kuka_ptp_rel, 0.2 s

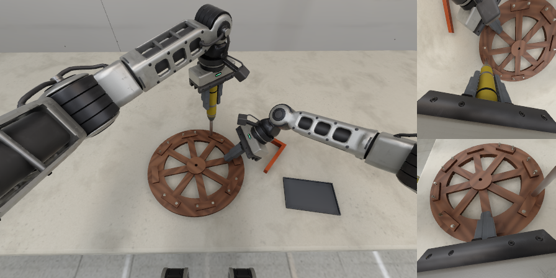R joints 51 34 -78 75 106 -57 -81, 433 -65 26, -15 66 -74, 97 23 1, 0. L joints 70 -1 -62 56 -123 100 -93, 530 -9 175, 1 0 -100, -60 80 -1, 30. Torso joints 444. Base. Head 0 53. Camera 112 0 548, 60 0 -80, 0 -100 0

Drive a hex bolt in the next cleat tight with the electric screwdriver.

R: PTP_REL {A1 0.00, A2 0.02, A3 -0.01, A4 0.06, A5 -0.02, A6 0.02, A7 0.04}
L: PTP_REL {A1 0.59, A2 -0.09, A3 0.18, A4 0.02, A5 0.31, A6 0.53, A7 0.09}
L: GRIP(19.9)
